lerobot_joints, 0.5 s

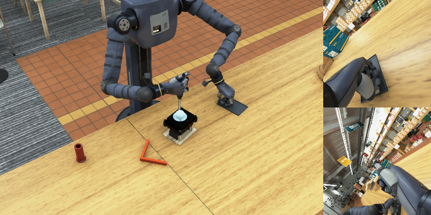R joints 20 29 -5 99 118 -56 22, 527 -141 324, -24 96 12, 97 22 13, 0, tips 68 94 79, 21 38 76, 6 30 66, -11 29 65, -28 40 74. L joints 58 33 -89 98 21 -76 92, 556 127 4, 3 1 -100, -97 -25 -3, 1, tips 18 -35 107, 19 -59 108, 6 -43 74, -10 -40 66, -21 -39 60. Torso joints 680. Base. Camera 1607 -1094 1415, -60 44 -67, 60 80 -1
{"right_j1.pos": 20.2, "right_j2.pos": 29.5, "right_j3.pos": -4.7, "right_j4.pos": 98.9, "right_j5.pos": 117.6, "right_j6.pos": -56.3, "right_j7.pos": 22.2, "right_grip.pos": 0, "right_thumb_x.pos": 67.7, "right_thumb_y.pos": 94.0, "right_thumb_z.pos": 79.1, "right_index_x.pos": 21.2, "right_index_y.pos": 37.7, "right_index_z.pos": 75.8, "right_middle_x.pos": 5.5, "right_middle_y.pos": 29.8, "right_middle_z.pos": 66.1, "right_ring_x.pos": -10.7, "right_ring_y.pos": 28.7, "right_ring_z.pos": 65.1, "right_little_x.pos": -28.0, "right_little_y.pos": 40.4, "right_little_z.pos": 74.4, "left_j1.pos": 58.3, "left_j2.pos": 32.6, "left_j3.pos": -89.1, "left_j4.pos": 97.9, "left_j5.pos": 21.1, "left_j6.pos": -76.3, "left_j7.pos": 91.6, "left_grip.pos": 2, "left_thumb_x.pos": 17.6, "left_thumb_y.pos": -34.5, "left_thumb_z.pos": 106.6, "left_index_x.pos": 18.5, "left_index_y.pos": -58.8, "left_index_z.pos": 108.1, "left_middle_x.pos": 6.1, "left_middle_y.pos": -43.2, "left_middle_z.pos": 74.5, "left_ring_x.pos": -10.0, "left_ring_y.pos": -40.3, "left_ring_z.pos": 65.7, "left_little_x.pos": -21.2, "left_little_y.pos": -39.3, "left_little_z.pos": 59.8, "t1.pos": 679.7, "forward.pos": 0.0, "left.pos": 0.0, "turn_left.pos": 0.0}

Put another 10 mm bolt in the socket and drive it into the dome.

{"right_j1.pos": 20.3, "right_j2.pos": 29.6, "right_j3.pos": -4.8, "right_j4.pos": 99.0, "right_j5.pos": 117.4, "right_j6.pos": -56.3, "right_j7.pos": 22.3, "right_grip.pos": 0, "right_thumb_x.pos": 63.8, "right_thumb_y.pos": 96.0, "right_thumb_z.pos": 79.7, "right_index_x.pos": 21.2, "right_index_y.pos": 37.6, "right_index_z.pos": 71.4, "right_middle_x.pos": 5.4, "right_middle_y.pos": 31.0, "right_middle_z.pos": 60.3, "right_ring_x.pos": -10.8, "right_ring_y.pos": 29.9, "right_ring_z.pos": 60.3, "right_little_x.pos": -28.2, "right_little_y.pos": 40.7, "right_little_z.pos": 72.4, "left_j1.pos": 57.5, "left_j2.pos": 32.7, "left_j3.pos": -89.4, "left_j4.pos": 97.3, "left_j5.pos": 19.6, "left_j6.pos": -75.0, "left_j7.pos": 92.1, "left_grip.pos": 0, "left_thumb_x.pos": 17.5, "left_thumb_y.pos": -37.4, "left_thumb_z.pos": 105.1, "left_index_x.pos": 18.6, "left_index_y.pos": -55.7, "left_index_z.pos": 106.8, "left_middle_x.pos": 6.1, "left_middle_y.pos": -43.2, "left_middle_z.pos": 72.0, "left_ring_x.pos": -10.0, "left_ring_y.pos": -40.3, "left_ring_z.pos": 63.7, "left_little_x.pos": -21.2, "left_little_y.pos": -39.3, "left_little_z.pos": 57.8, "t1.pos": 679.7, "forward.pos": 0.0, "left.pos": 0.0, "turn_left.pos": 0.0}
